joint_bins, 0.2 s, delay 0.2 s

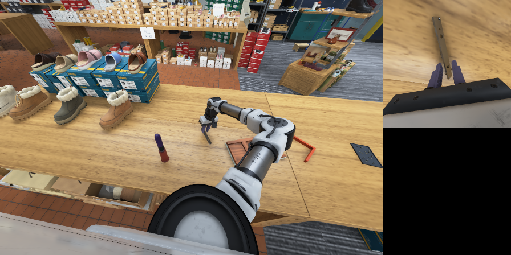R joints 42 89 -111 81 -77 68 4, 794 6 33, -9 15 -99, -52 84 17, 23. Torso joints 678. Base. Head 9 50. Camera 246 12 705, 64 10 -77, 16 -99 0

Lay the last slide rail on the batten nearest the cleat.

127 126 127 127 127 127 128 54 128 128 128 128 128 128
